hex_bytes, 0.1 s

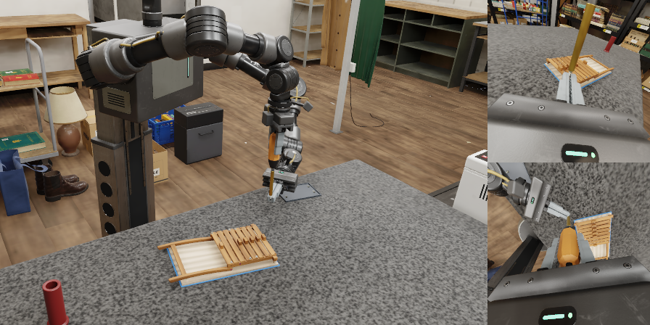R 121 551 1224, -2 100 -1, 36 -1 -93, 31. L 126 729 1234, -34 17 -93, -94 0 35, 2. Base. Camera 829, 2 44 90, 100 -5 0

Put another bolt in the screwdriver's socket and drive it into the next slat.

80B805804800800800FFF800800800800800800F84800800800
